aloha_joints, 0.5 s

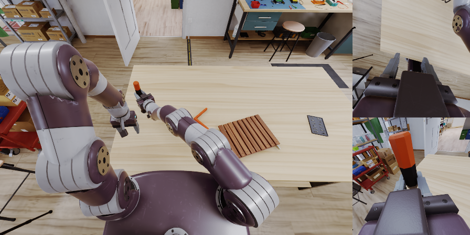R joints -37 83 15 41 0 -39 0, 649 252 938, 79 59 -18, 60 -80 0, 32. L joints 8 10 19 126 0 25 0, 342 226 1022, -1 0 -100, 14 -99 0, 60. Torso joints 773. Base. Camera 14 4 1636, 55 1 -83, 2 -100 0
[0.136, 0.173, 0.325, 2.201, 0.000, 0.433, 0.003, 0.64, -0.644, 1.441, 0.270, 0.714, 0.003, -0.679, -0.001, 0.34, 0.773, 0.000, 0.000, 0.000]

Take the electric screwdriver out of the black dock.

[0.137, 0.067, 0.227, 2.191, 0.002, 0.651, 0.000, 0.64, -0.641, 1.122, 0.364, 0.938, -0.001, -0.681, 0.002, 0.23, 0.773, 0.000, 0.000, 0.000]
